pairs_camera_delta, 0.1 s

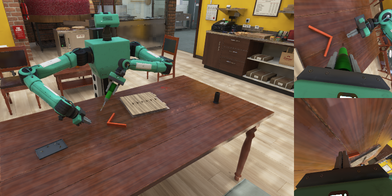R -372 153 1247, 47 48 74, -30 -70 64, 2. L -244 -42 1304, -45 89 -3, -88 -45 -18, 37. Base. Camera 747, 1 -89 -45

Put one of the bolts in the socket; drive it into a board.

R: position x=+20 y=-13 z=+23 rotation rx=-1.6 ry=-3.4 rz=-18.5 grip=-1 | L: position x=+0 y=-1 z=+0 rotation rx=+0.0 ry=-0.1 rz=+0.1 grip=-37 | base forward=+0 left=+0 turn_left=+0.0
